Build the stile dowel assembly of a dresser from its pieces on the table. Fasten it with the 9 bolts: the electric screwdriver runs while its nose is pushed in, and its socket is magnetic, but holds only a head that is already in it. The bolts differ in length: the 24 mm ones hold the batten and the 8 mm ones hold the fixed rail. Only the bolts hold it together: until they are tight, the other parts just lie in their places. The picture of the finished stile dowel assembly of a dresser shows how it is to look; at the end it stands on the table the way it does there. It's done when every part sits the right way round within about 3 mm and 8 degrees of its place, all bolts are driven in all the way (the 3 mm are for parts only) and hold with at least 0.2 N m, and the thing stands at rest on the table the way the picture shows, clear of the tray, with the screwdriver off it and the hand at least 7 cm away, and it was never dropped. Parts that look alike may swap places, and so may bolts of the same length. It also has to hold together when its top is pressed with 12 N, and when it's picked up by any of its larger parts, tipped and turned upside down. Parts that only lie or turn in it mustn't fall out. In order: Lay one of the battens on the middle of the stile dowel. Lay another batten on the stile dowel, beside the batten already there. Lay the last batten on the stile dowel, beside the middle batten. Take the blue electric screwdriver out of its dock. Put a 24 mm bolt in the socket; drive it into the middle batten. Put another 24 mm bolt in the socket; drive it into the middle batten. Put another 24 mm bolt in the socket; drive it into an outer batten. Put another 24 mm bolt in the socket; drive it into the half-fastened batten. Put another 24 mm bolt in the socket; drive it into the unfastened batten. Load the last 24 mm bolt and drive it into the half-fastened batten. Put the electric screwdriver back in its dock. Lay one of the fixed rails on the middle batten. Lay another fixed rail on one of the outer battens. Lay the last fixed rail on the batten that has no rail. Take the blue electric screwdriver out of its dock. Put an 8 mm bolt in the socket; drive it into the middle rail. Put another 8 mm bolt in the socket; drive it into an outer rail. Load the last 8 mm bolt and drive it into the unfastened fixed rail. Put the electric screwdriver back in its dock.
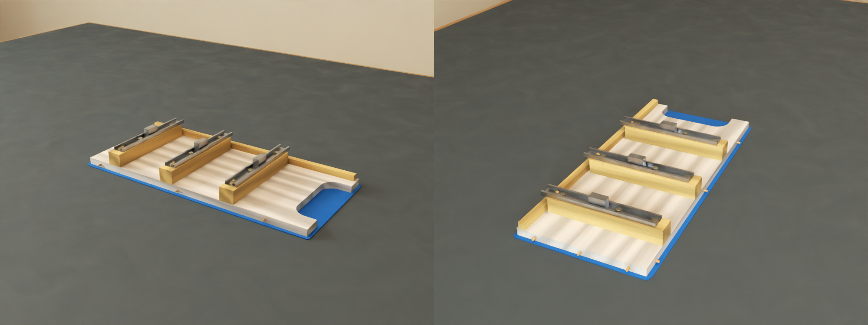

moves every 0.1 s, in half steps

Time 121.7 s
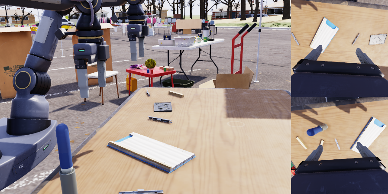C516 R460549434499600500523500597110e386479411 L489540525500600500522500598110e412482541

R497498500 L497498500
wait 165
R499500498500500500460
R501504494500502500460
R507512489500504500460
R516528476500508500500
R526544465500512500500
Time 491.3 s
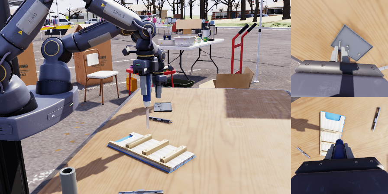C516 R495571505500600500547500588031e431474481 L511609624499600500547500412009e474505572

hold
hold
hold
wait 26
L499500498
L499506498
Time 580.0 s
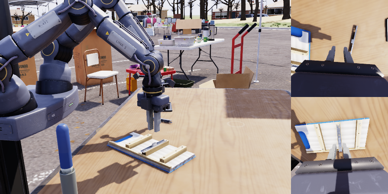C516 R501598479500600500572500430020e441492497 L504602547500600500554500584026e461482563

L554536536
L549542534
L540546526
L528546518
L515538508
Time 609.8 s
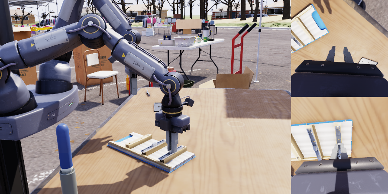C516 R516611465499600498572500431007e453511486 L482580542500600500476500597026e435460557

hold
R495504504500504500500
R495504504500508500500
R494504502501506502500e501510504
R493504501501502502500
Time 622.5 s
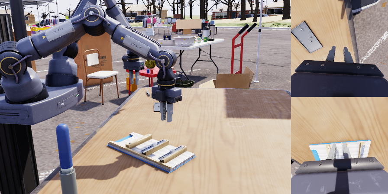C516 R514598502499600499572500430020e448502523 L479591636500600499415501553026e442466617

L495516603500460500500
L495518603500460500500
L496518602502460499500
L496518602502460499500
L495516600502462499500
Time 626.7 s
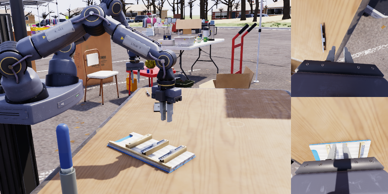C516 R514598502499600499572500430020e448502523 L478600687500600500401500489026e452484640

L507500502
L516504507
L528512515
L542520525
L551530530500498500500
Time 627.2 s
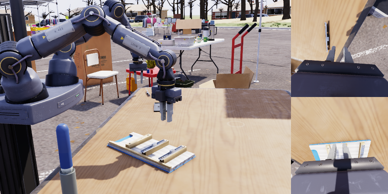C516 R514598502499600499572500430020e448502523 L483602689500600500401500489026e455490642

L554538530
L550544526
L538544520502500499500
L526540512
L515536508
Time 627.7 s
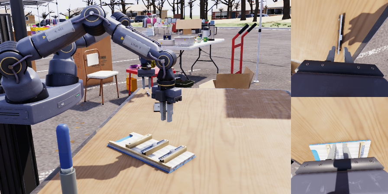C516 R514598502499600499572500430020e448502523 L495613696500600500401500489026e462506646

L505528503
L500522500
L499514498
L497508500
L497502500
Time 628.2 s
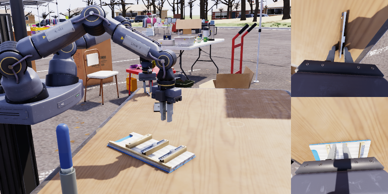C516 R514598502499600499572500430020e448502523 L497620697500600500401500489026e463511647

hold
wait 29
L497500500500500500494
hold
hold
L497500500500500500494
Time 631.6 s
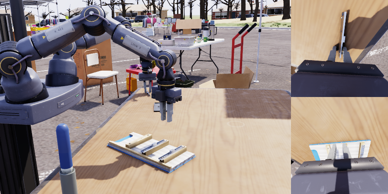C516 R514598502499600499572500430020e448502523 L497620697500600500401500489020e463511647

hold
L497500500500500500495
hold
L496500498500500500497
hold
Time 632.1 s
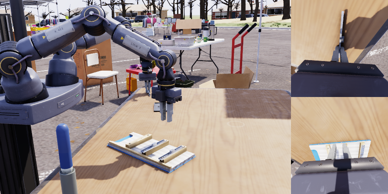C516 R514598502499600499572500430020e448502523 L497620697500600500401500489004e463511647

L496500498500500500497
hold
hold
L499500498500500500504
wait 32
R496496501502498499506 L499498498
R492494506504492499500 L499492498
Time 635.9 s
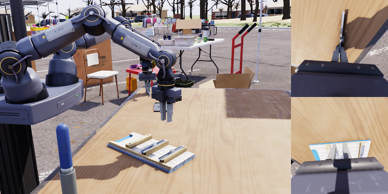C516 R514597502499600499572500431020e448502523 L497620697500600500401500488004e463511647

R484486516510480499500 L497482497
R475478526516466497500 L496466493500498500500
R465468537523454494500 L496456483498496501500
R458462546528446490500 L493454464497492503500
R456458550531440487500 L487458443495486507500e505462459
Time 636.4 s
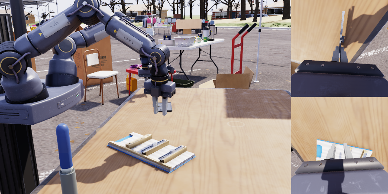C516 R507592510501599515590505458026e443490518 L496612693499600499401499486004e462504644

R457456552531440484500 L483460420491478511500
R457454552531440482500 L480462404487474513500
R455456553530440477500 L475462396489474515500
R455458553531440474500 L473464392490474516500
R457458552531442472500 L476466393490474516500
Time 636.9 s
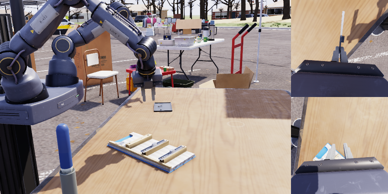C516 R497581524503591542599492510026e434478505 L491603670490599489407487465004e462492630

R457456549531446469500 L478468396490474516500
R456456550530448464500 L480468395490472516500
R456456550530450462500 L480468392491472518500
R457456552531450459500e477488454 L481468390491474518500
R460460549528454458500 L481468393494476518500
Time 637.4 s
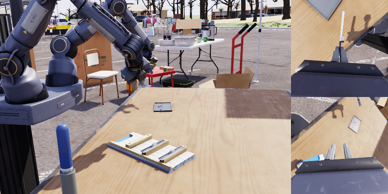C516 R486570537505574567577455545026e426472491 L486595643479595478421470446004e460483617

R463466549525460458500 L478468393493474519500e491478442
R469476547520468465500 L476468393493474519500
R478488542516478476500 L477468394494474521500
R487500534510488487500 L480468395494476521500
R495504522 L481468396494476521500
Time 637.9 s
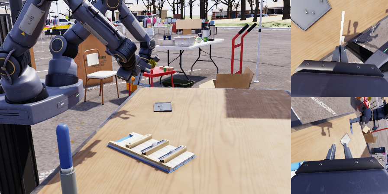C516 R480565548505561579549430551026e425473484 L481587615469589468442455432004e456477603

R497504513 L481466393497476521500
R498502504 L481468396497478521500
L481468393495478522500
L480468395496478524500
L479466397498478523500
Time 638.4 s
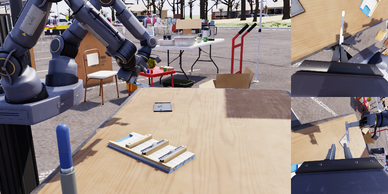C516 R480566550505561579549429551026e426474485 L477579588460581458467444424004e451474592

L480466395499478524500
L481468399498480523500e485498458
L484470406498482523500
L485474426498486517500
L489484449499490511500
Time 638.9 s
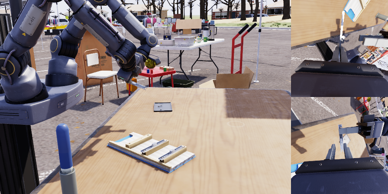C516 R480566550505561579549429551026e426473485 L472572564452573450491440421004e447472583

L491492474498494507500
L497496490
hold
hold
hold
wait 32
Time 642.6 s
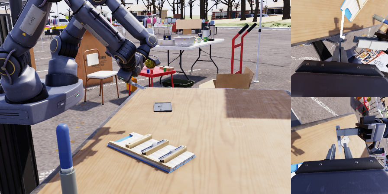C516 R480566550505561579549429551026e426473485 L472571560452571448495439421004e446473582

R498502504
R498506507
R499512514502502499500
R500516518
R500518521500502497500
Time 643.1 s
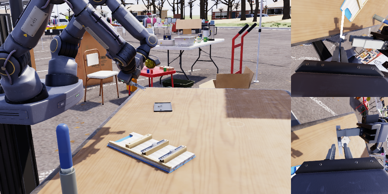C516 R480568552506560580549429550026e428475485 L472571560452571448495439421004e446473582

R501518523500502497500
R501516520
R500512516
R499506511
R498502507
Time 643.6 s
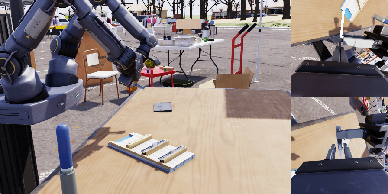C516 R480572557507560580549428550026e431478486 L472571560452571448495439421004e446473582

hold
hold
R498500501502500499474
hold
R497500500500500500500
